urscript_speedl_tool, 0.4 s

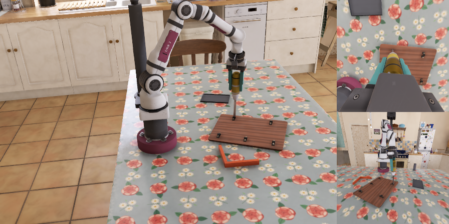R 261 653 1470, 1 100 9, 93 2 -36, 36. Camera 819, -3 46 89, 100 7 0

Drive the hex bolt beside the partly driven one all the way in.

speedl(in_tool([0.005, -0.010, 0.003, -0.07, -0.04, 0.00]), a=5)
rq_move(171)
